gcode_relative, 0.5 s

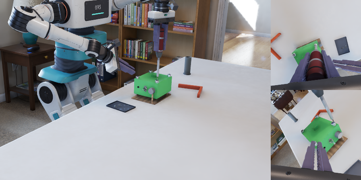R 421 -102 153, 26 81 -52, 56 -57 -61, 8. L 539 -56 271, 0 0 -100, -29 -96 0, 34. Camera 1226 -1449 615, -47 81 -34, 86 51 3

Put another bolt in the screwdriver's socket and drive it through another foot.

T1 G91 G1 X-3.4 Y-26.1 Z-24.9 A-15.8 B26.9 C-27.7 S8.8
T2 G91 G1 X0.1 Y0.0 Z0.0 A0.0 B0.0 C0.0 S0.0
